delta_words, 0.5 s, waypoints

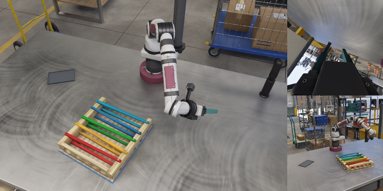R 253 830 691, 68 59 44, -70 37 61, 47. Camera 1741, -2 73 68, 100 2 0

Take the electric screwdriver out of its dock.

R right 105 up 16 away 44 tipnear 19 ccw 32 tipleft 8 open 7
